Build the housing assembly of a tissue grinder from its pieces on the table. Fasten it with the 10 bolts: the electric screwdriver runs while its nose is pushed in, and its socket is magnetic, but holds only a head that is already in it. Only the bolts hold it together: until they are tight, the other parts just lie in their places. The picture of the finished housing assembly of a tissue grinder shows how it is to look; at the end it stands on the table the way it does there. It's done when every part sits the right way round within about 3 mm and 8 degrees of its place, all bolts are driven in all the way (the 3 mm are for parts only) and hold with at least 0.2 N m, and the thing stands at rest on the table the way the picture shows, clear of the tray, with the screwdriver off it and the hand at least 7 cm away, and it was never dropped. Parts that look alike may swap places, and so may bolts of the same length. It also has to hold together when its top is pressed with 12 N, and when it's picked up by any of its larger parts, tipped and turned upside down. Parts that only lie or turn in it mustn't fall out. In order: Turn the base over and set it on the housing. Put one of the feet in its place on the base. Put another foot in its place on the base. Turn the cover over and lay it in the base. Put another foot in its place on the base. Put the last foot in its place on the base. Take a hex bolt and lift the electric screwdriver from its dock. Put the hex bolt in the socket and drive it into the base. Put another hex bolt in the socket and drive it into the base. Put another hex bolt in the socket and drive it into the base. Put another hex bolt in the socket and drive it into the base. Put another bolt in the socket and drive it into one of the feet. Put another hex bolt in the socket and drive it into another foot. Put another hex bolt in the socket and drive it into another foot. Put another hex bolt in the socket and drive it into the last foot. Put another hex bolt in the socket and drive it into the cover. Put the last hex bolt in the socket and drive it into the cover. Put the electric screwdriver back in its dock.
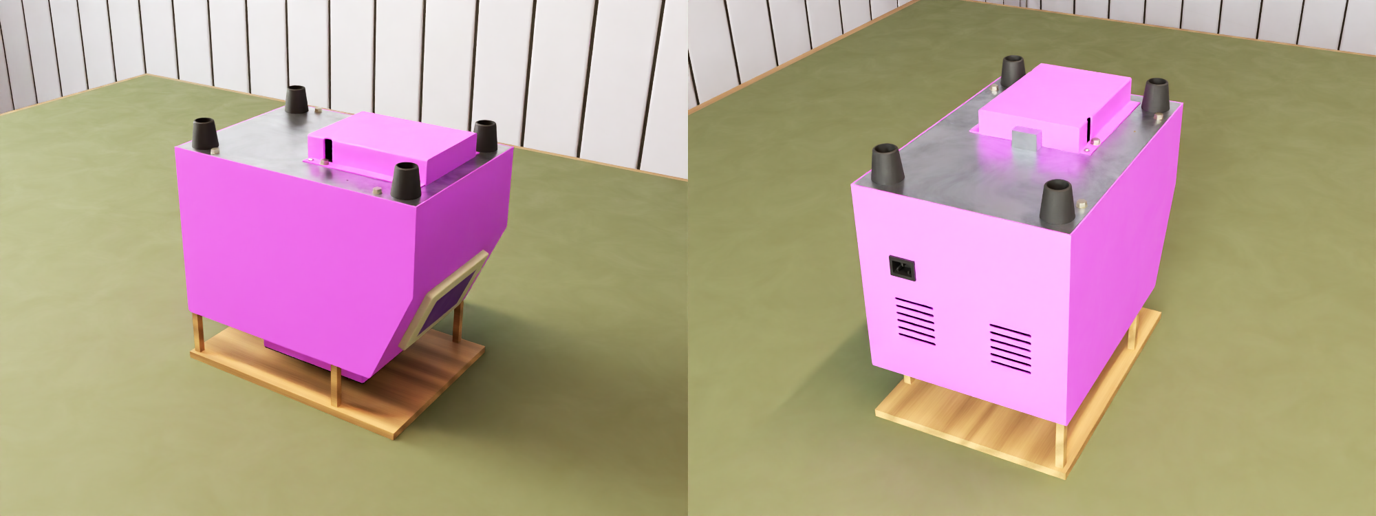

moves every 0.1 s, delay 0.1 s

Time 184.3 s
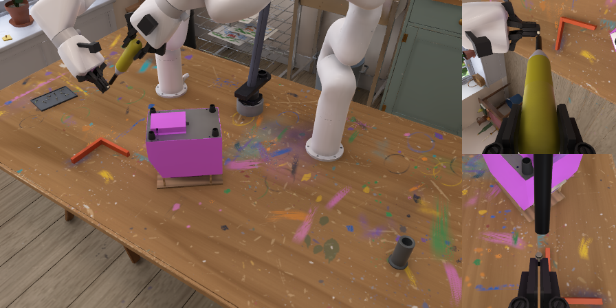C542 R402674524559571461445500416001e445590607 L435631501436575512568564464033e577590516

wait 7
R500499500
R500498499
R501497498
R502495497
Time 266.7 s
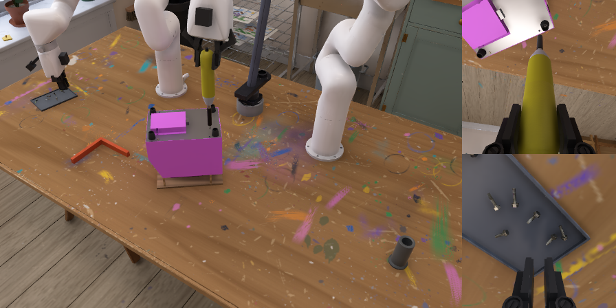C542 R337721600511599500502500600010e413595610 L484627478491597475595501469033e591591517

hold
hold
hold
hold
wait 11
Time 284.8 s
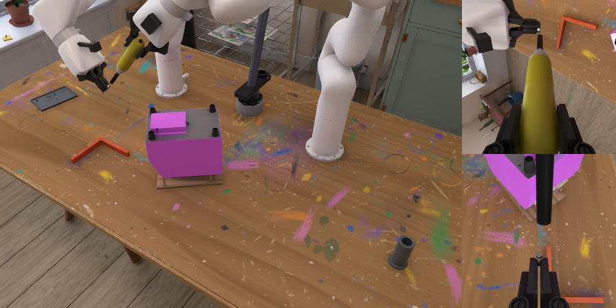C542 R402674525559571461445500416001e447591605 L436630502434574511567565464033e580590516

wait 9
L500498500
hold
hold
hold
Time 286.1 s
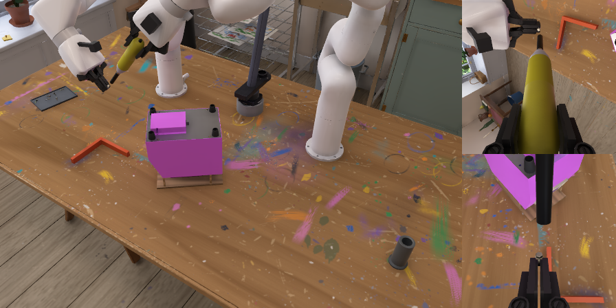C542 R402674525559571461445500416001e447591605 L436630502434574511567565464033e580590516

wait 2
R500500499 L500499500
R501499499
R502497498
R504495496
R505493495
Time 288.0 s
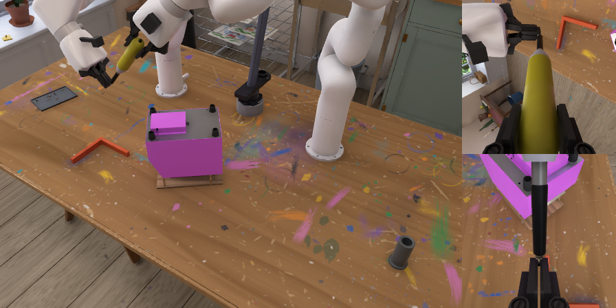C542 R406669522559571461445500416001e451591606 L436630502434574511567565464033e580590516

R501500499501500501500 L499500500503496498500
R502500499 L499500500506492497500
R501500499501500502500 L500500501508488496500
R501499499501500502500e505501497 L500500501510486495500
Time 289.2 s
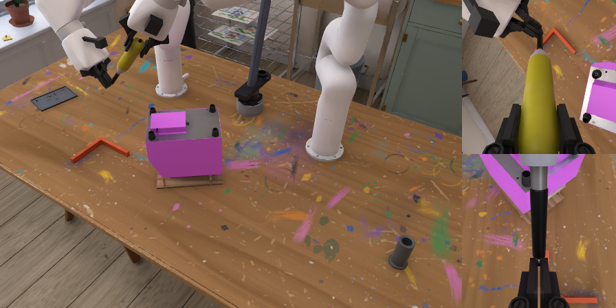C542 R407669521554576464444500417001e454592606 L436630501447585509584550521033e573590516

R500499500502499503500 L499499501511485494500
R500498500502500503500 L499499500511485494500
R500499500502500503500 L500499501511485494500
R499499501502500503500 L500499501511485494500
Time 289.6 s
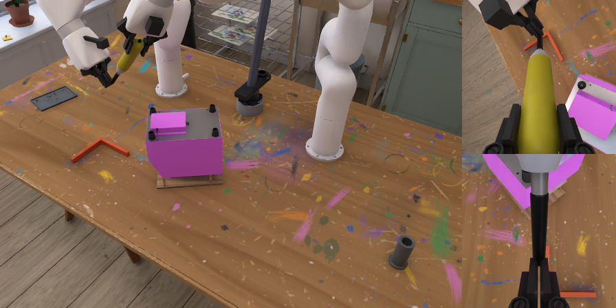C542 R407668521551579466445500417001e456592606 L436630501454588512581536546033e568591516

L500500501511485494500
R499499500501500502500 L500498500511485494500
L500499500511485494500
L500498499511485494500
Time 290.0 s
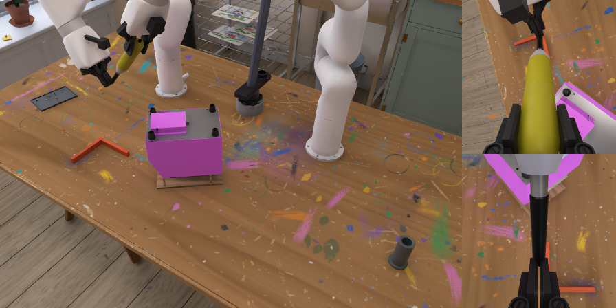C542 R406668522548582468445500416001e457592607 L436630502460590515572521567033e564591515

L500498500510486494500
L500498500509487494500
L500498500507490496500
L500499499506493498500
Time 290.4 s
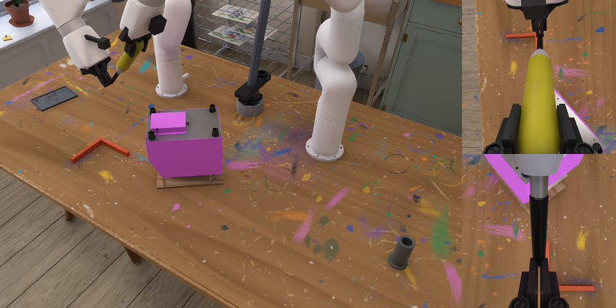C542 R406668522547582468445500416001e458592607 L436630502465591521556502583033e560592514

R500500500
L500498500501499500500
hold
hold
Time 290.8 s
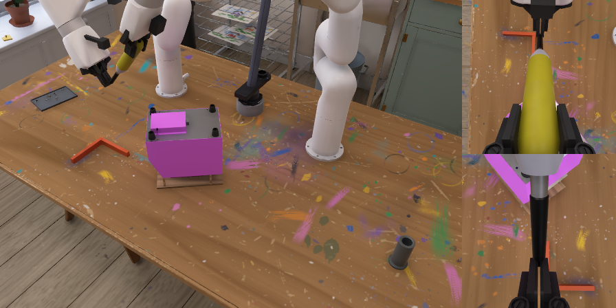C542 R406668522548582468445500416001e457592607 L436630502466591523552499585033e560593514

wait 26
R500501500500500500514
R500501500500500500504
R500502500 L501498499
R499502500 L501498499
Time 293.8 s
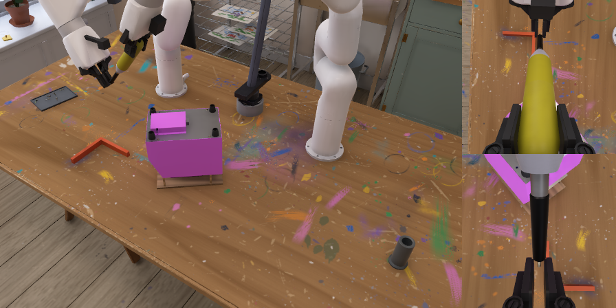C542 R406668522548582468445500416018e457592607 L436630502465591523552499585033e560592514

R497504502 L503496498
R495507503 L505493497
R492510505501502499500 L507490496499502501500
R489512508503505499500 L506489496497504501500
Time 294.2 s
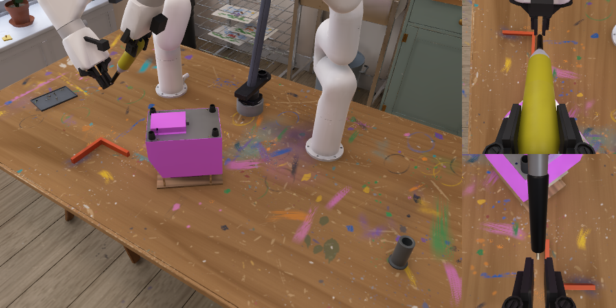C542 R405670522548582469445500417010e456592606 L438628501466591523552499585033e561592514

R484513512506510498500 L506487496494507500500
R481513514509515497500 L507487495491511500500
R478514517513521496500 L507487496489516500500
R476512519516527495500 L507488499486520500500
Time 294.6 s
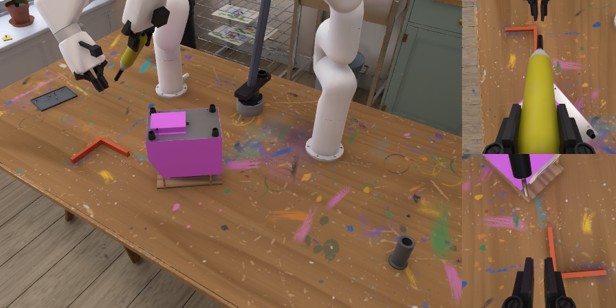C542 R399675527546583469435508425010e453591605 L440624499468593518560505580033e561592514

R476512520517531494500 L507490501485521499500
R474514522518533494500 L506491503484522498500
R476515522518533494500e495500493 L506492501485522498500
R474515523518534495500 L505495504486523497500
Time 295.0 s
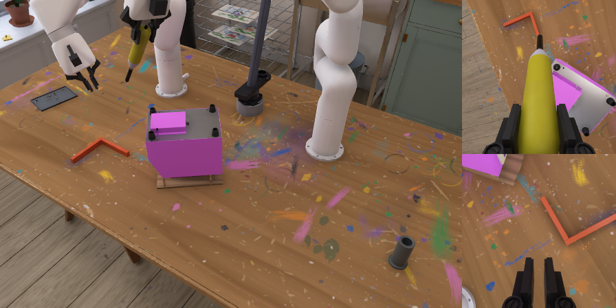C542 R388681536540587472410531468010e450591603 L443620499474597505583519552033e559593515

R475513523517534495500 L504497505486524496500
R475513525516535495500 L503500506486524495500
R476512523515534496500 L502502507486523494500
R475514523515536496500 L501504509486523493500
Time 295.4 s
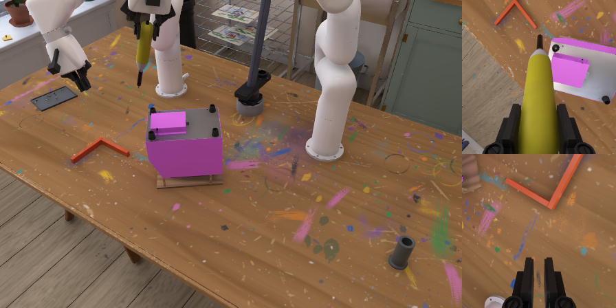C542 R379686544535590474409539515010e447591602 L445619500480598495595521522033e558593516

R475515522515536496500 L500507510487523492500
R474516523514535496500 L499509509489521492500
R474515523513536497500 L499508509491519493500
R476515524513536498500 L499509509493515494500
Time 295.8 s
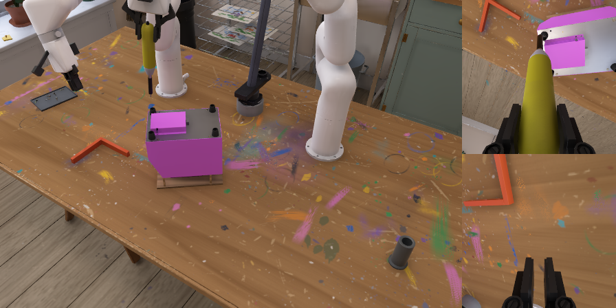C542 R368693554528593478433536565010e441590602 L445622504487597481599510486033e554594518

R477515523512537498500 L500509506494511496500
R477516521511536498500 L501507504496506497500
R476516522511537498500 L502503502498503499500
R476516523510537499500
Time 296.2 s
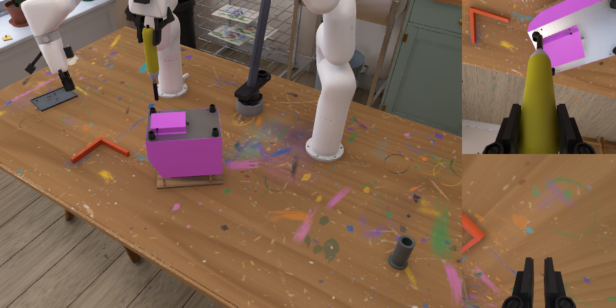C542 R358699564522596481478524595010e435591603 L445626507490596475595502469033e554594519

R476515523509537499500
R475516524509537499500
R475517523508537500500
R476517522508538501500
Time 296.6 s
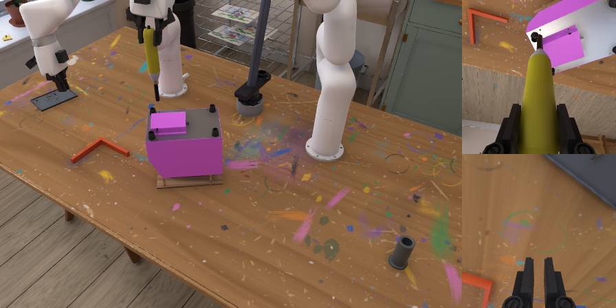C542 R348706573516598485530510595010e427591605 L446627507490596475595502469033e554594519

R479519521507537500500
R479521520506535500500e478506511
R480521519504530501500
R483519516503523501500
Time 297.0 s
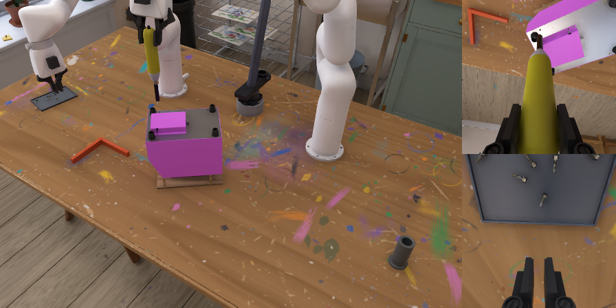C542 R338714582509599489574501567010e418593609 L445627507490596475595502469033e554594519

R487515512502515501500
R492512508502509501500
R496507504501504501500
hold
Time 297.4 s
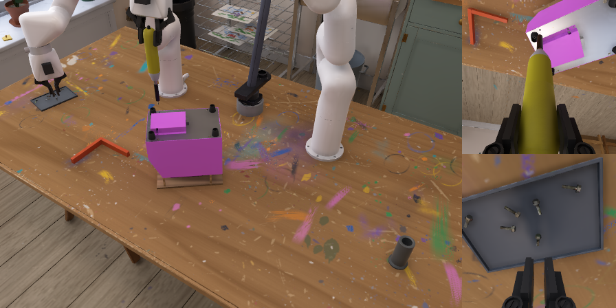C542 R333720588506599490588500547010e411596612 L446627507490596475595501469033e554594519

hold
R500500500
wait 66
R500501500 L500499500
R500502499500501500500 L500501500
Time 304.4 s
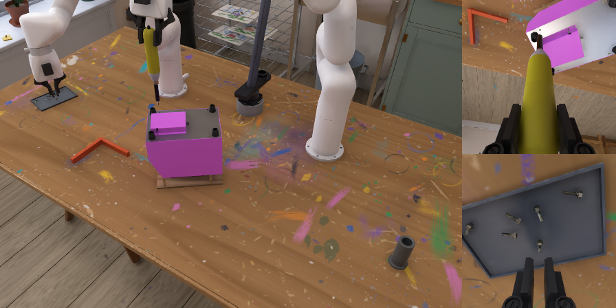C542 R332721588505599491589500546010e410596612 L445627507490596475595501469033e554594519

R501506499 L500505499
R502509499500502500500 L500509500
R502511500500502500500 L501511500
R499510499 L501510500
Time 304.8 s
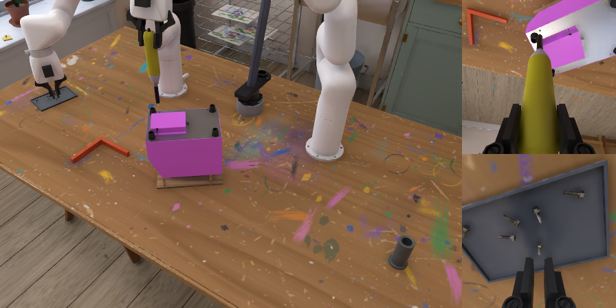C542 R333723588505599491590500544010e409597612 L445629506490596475595501469033e555594519

R499508499500501500500 L501508500
R499505500 L500505501
R500503500 L500504501
R500503500 L500504501
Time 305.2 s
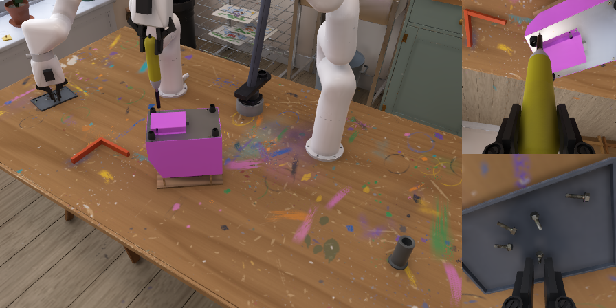C542 R332727588505599491590500543010e407598612 L446633507490596475595502469033e556593519

R500502500500500500490 L500503500
L500502500
hold
hold
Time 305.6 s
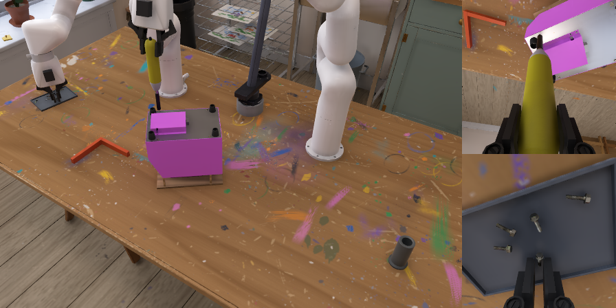C542 R332727588505599491590500543003e406598612 L446635507490596475595502469033e557593519

hold
hold
hold
hold
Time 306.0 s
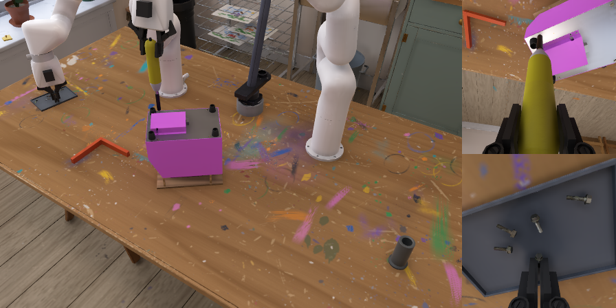C542 R332727588504599491590500543001e406598612 L446635507490596475595502469033e557593519

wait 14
L500500500
R501499500
R500496500 L500502500
R500492500 L500503500
R500486499 L500504500
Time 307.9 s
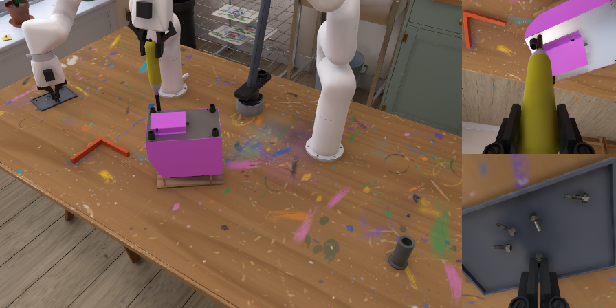C542 R332726588505599491590500543001e407598612 L445636507490596475595501469033e557593519

R504480496 L500506500
R508475492 L500508500
R515472486 L499508500
R520470480 L499508500
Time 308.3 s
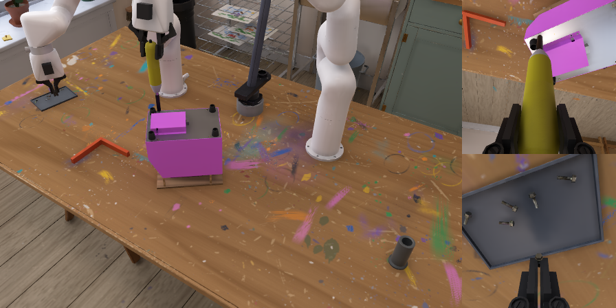C542 R335718585504599490590500543001e413595610 L446636507490596475595502469033e557593519

R524467473500498499500 L499508500
R526468472499493499500
R529470473498487499500 L500508500
R529476476497480498500 L500508500
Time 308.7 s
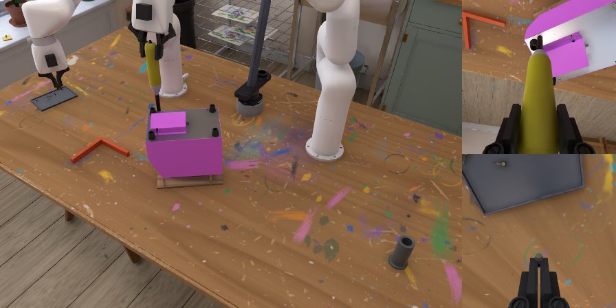C542 R345704575505599490587501549001e429591605 L445637507490596475595501469033e557593519

R527481477495473498500
R524484479493467498500
R521486481492463498500 L499508500
R518488484491462499500e508500498
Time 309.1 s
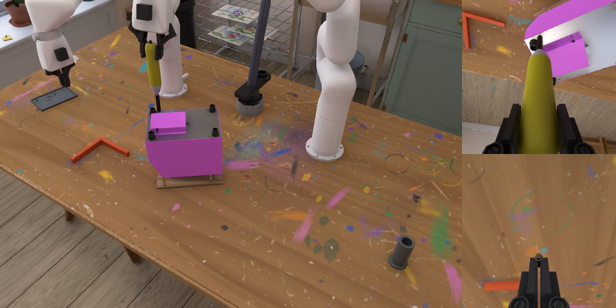C542 R356697566511598486562504579001e441590603 L445637507490596475595501469033e557593519

R518488484490461500500 L500508500
R519489484490462500500
R518491485489462500500
R517492485488462501500 L500508500
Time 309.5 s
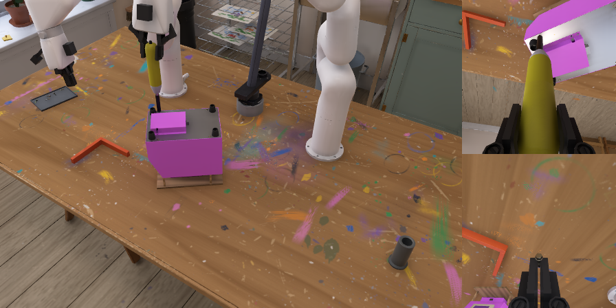C542 R364692559520596481511517598001e444591602 L445637507490596475595501469033e557593519

R517492484486462501500
R517491483486463502500
R517492483485464502500
R517491482484464503500 L500508500
